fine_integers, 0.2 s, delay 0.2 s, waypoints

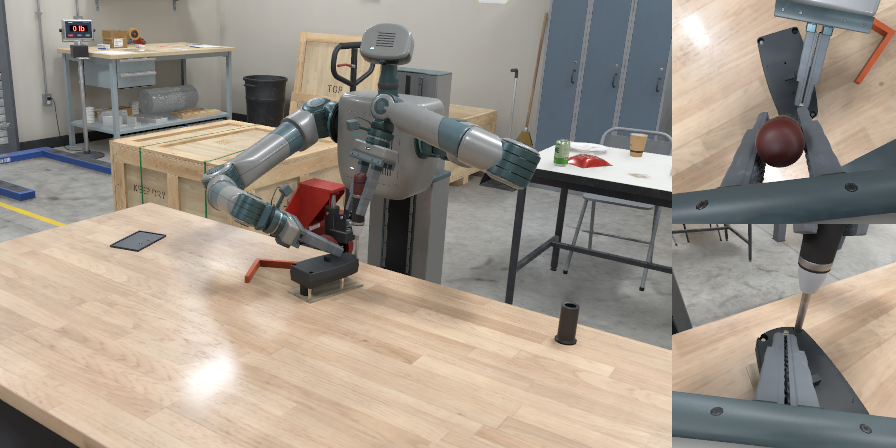R 496 142 92, -68 57 -46, 64 77 0, 2. L 477 184 210, 31 -11 -95, -34 -94 0, 33. Camera 1917 1129 730, -78 -54 -31, -58 81 3
49562,14225,9233,-7135,-19544,-4290,173,47743,18377,20976,29935,-5317,5013,3302

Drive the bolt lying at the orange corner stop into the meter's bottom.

49562,14302,9446,-7193,-19661,-4243,3,48131,17995,23999,29957,-5325,4949,1532
